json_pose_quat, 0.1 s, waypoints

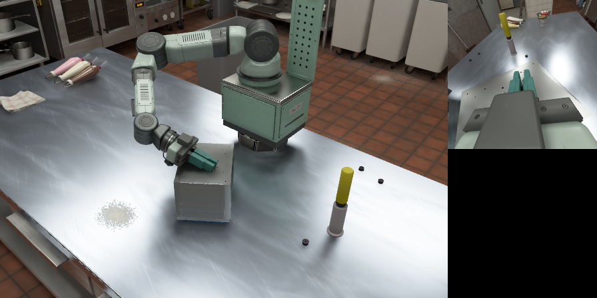R 425 125 169, -26 92 -29, 96 27 0, 9. Camera 1136 790 892, -62 -54 -57, -66 75 0
{"arm": {"position": [0.425, 0.125, 0.169], "rotation": [0.475, -0.485, -0.641, -0.360], "gripper": 0.009}}

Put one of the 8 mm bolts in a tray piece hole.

{"arm": {"position": [0.426, 0.125, 0.168], "rotation": [0.474, -0.486, -0.641, -0.358], "gripper": 0.000}}
